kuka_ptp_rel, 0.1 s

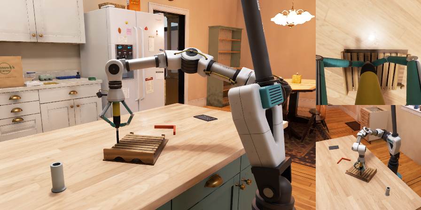R joints 127 -8 -118 50 -55 83 -40, 660 168 102, 3 -2 -100, 1 -100 2, 20, tips 0 -16 166, 14 8 166, -14 8 165. Torso joints 167. Base. Camera -233 831 446, 68 -71 -20, -73 -69 -1

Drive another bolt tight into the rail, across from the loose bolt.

GRIP(5.2)
